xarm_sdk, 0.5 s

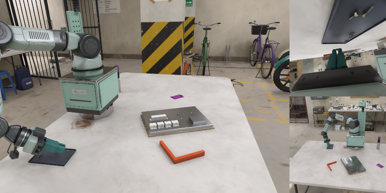R 65 -401 808, 65 48 -59, -59 81 1, 6. Camera 550 -932 1271, -25 89 -37, 97 26 -2
arm.set_servo_cartesian([65.4, -400.7, 808.5, 179.5, 54.0, -144.1])
arm.set_gripper_position(55)

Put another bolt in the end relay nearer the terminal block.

arm.set_servo_cartesian([141.3, -420.1, 874.0, 179.3, 42.4, -158.8])
arm.set_gripper_position(35)
